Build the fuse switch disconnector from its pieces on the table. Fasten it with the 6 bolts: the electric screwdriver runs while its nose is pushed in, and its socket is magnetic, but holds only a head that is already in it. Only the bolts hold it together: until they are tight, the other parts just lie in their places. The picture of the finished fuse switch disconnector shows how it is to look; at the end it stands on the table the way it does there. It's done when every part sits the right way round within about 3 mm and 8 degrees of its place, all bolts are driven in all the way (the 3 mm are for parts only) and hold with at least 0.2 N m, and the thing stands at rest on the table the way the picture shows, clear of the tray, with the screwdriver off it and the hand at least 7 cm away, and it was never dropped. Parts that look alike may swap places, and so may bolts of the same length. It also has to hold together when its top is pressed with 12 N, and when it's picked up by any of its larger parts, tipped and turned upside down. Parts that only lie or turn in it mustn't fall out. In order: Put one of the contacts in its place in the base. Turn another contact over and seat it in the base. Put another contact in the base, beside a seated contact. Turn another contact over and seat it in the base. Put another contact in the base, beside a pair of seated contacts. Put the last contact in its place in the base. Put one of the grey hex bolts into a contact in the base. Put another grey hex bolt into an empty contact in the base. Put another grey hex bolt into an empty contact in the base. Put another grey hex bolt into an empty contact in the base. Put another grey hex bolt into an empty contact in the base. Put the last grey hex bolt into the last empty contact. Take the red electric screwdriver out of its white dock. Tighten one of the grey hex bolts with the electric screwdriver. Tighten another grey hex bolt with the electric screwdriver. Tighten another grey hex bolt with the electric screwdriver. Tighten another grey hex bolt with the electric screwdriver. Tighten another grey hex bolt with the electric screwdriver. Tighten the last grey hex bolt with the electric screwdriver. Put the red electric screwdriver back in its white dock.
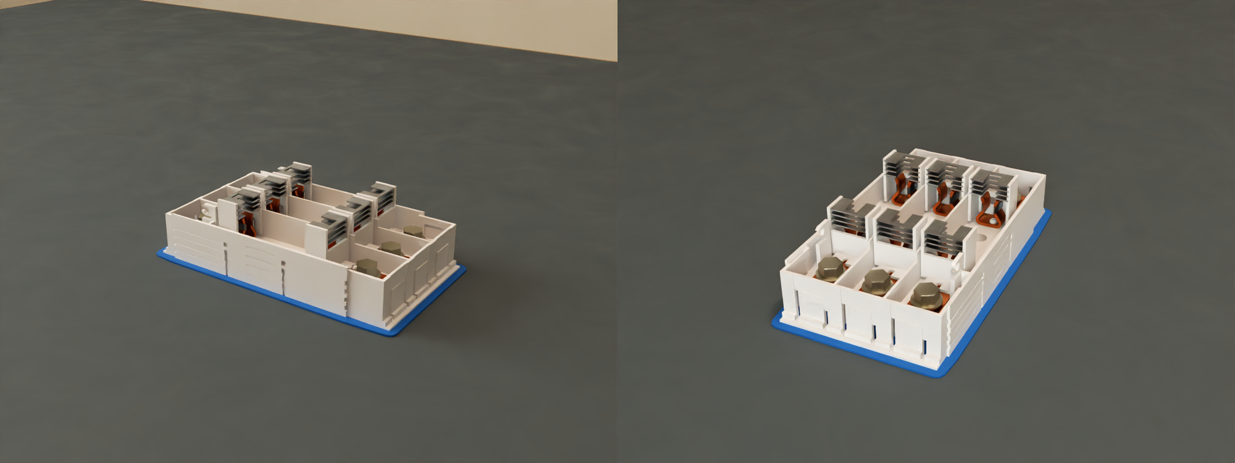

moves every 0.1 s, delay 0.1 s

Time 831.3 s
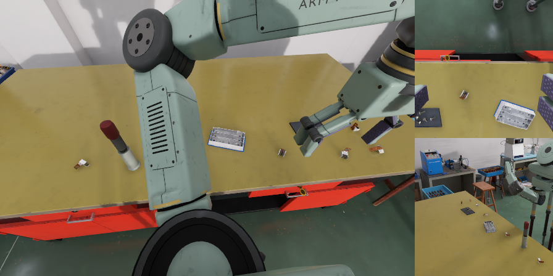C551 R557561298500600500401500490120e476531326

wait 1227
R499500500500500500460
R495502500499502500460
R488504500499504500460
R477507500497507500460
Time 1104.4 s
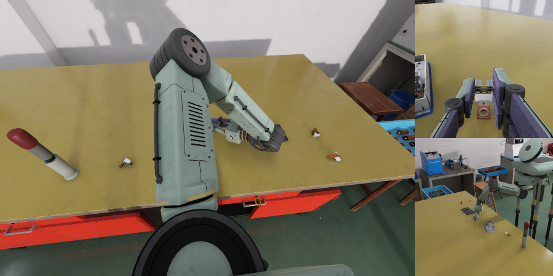C551 R500621370425527560562500578021e483540332

R498513501
R500508500
hold
hold
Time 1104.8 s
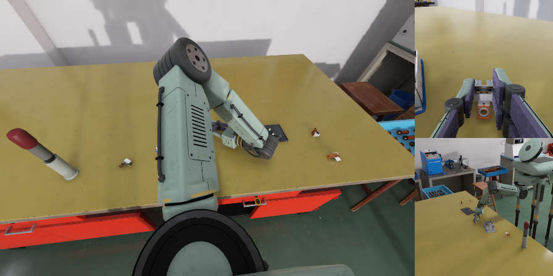C551 R500626370425526561563499578021e484544333

hold
R500500500
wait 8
R500501500499500500500
R500502501
R500503501498500499500
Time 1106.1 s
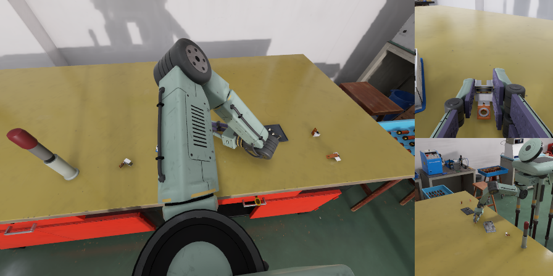C551 R500626370425526561563500578021e484544333

R500504500
R500503500
R500502500
R500500500
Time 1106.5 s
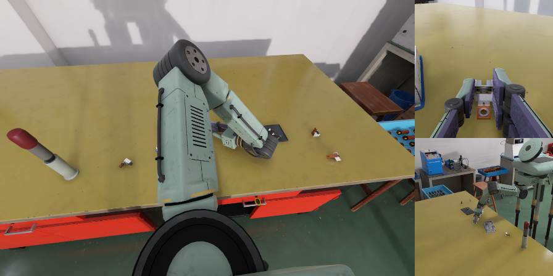C551 R500627370425528560563501578021e484544334

hold
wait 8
R500500500500500500514
R500500500500500500510
hold
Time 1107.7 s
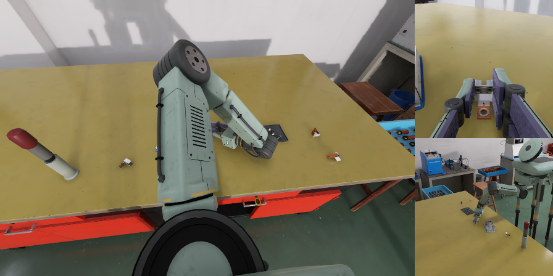C551 R500627370425528561563500578025e483544334

hold
hold
R500497500
R500493500
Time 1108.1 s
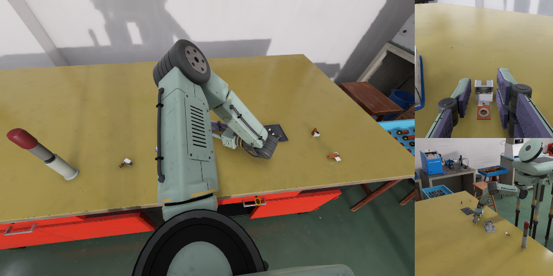C551 R500627370425528561563500578031e483544334

R500487501499499499500
R500484501498497498500
R500483501496493496500
R500485501495489493500
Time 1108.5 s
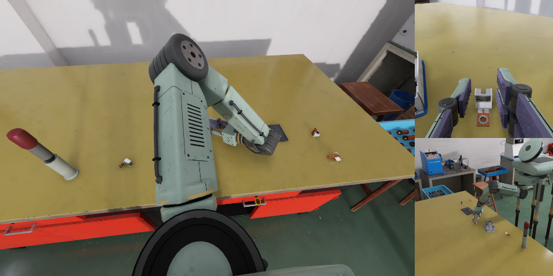C551 R500622370424530558561501579031e481539331

R501490503493484489500
R501494504492480486491
R500497504493479484500e487501498
R499497503494477482500
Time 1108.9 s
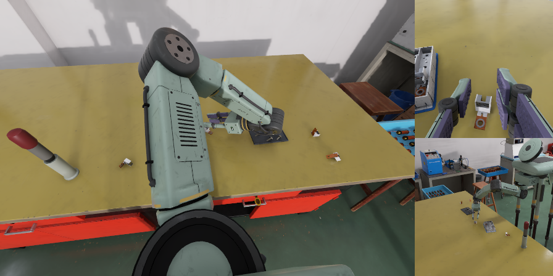C551 R500618371420545539545501590029e477539330

R499497503495477482500
R499498503496477481500
R498499503498478481500e481505496
R498499503500477481500
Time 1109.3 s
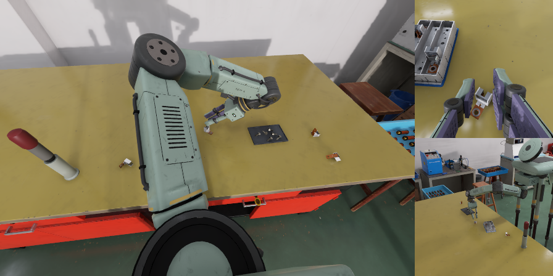C551 R500617373428570506510501599022e468541329

R498498502501477481500
R497498501502477482500
R496498501504477482500e473503489
R496499501506477482500
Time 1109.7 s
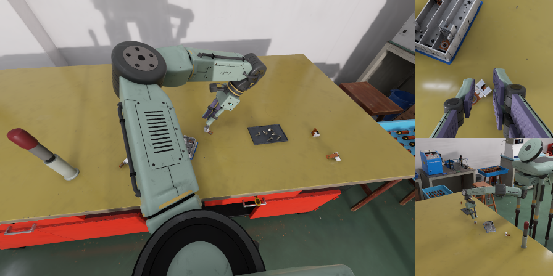C551 R499616373447584489482501598022e461543327

R496499501508477483500
R497499500509477483500e467501481
R497499499510477484500e464508479
R497499499511478485500e462516479
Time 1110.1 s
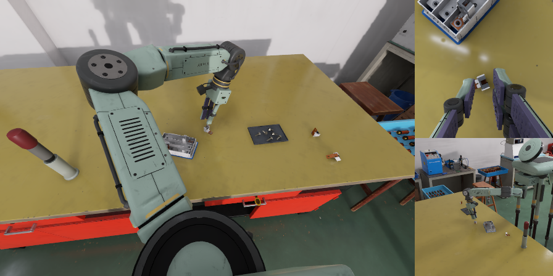C551 R497616374477596486447500585022e445545319

R497500499511480487500
R498500499510482489500
R499500498507487492500
R499501498505491495500
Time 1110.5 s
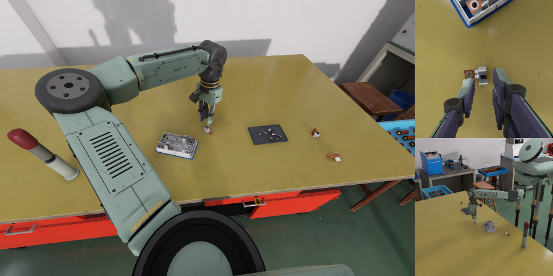C551 R496616373497600497426500568022e433549311

R500500499
hold
hold
hold
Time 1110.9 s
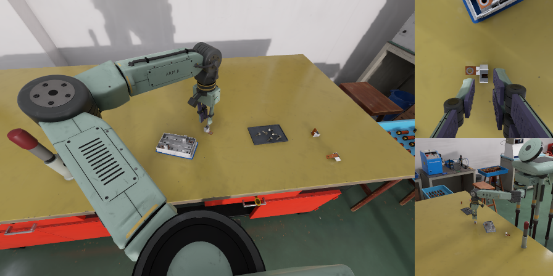C551 R496616373500600500423500564022e432549309

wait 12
R500502500
R499505500
R499509500
R499513500
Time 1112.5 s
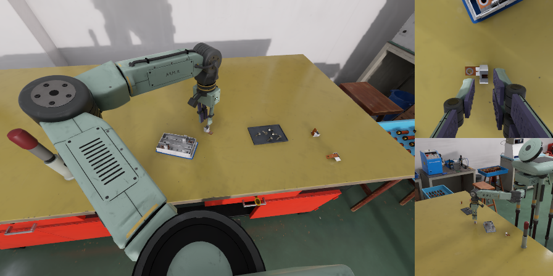C551 R496617373500600500423500564022e432550310

R500515500
R501516500e499505501
R501514500
R501511500
